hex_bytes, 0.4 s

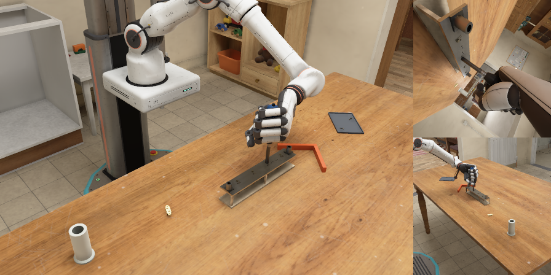R 103 557 880, -97 16 -19, 22 15 -96, 0, tips 49 92 145, 29 59 90, 8 56 91, -14 51 84, -31 49 80. Base. Camera 717, 1 55 84, 100 -1 0

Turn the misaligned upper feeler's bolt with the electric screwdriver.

7EF87D80E6C57DB7B6FFF8008008008008008008008008007F68017F4800800800800800800
